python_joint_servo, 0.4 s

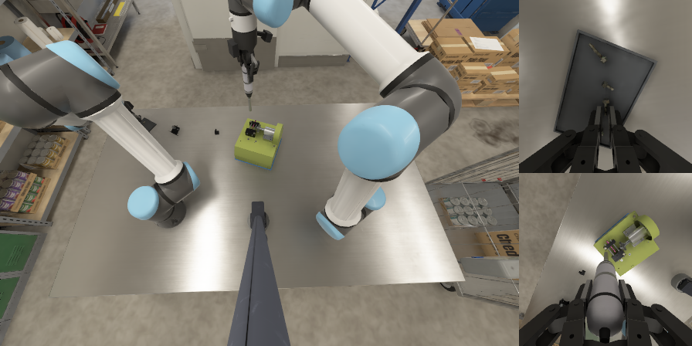R joints 34 15 66 81 90 -86, 485 23 394, -1 0 -100, -87 -50 1, 34. L joints -41 24 110 132 89 -53, 562 676 34, -1 -3 -100, 20 98 -4, 8. Camera -102 -2 840, 39 -1 -92, -3 -100 0
right.servo_j([0.586, 0.269, 1.144, 1.409, 1.571, -1.506])
right.gripper.move(0.034)
left.servo_j([-0.717, 0.420, 1.923, 2.309, 1.552, -0.921])
left.gripper.move(0.008)

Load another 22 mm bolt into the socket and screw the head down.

right.servo_j([0.586, 0.269, 1.141, 1.406, 1.572, -1.506])
right.gripper.move(0.025)
left.servo_j([-0.718, 0.432, 1.930, 2.329, 1.552, -0.922])
left.gripper.move(0.009)
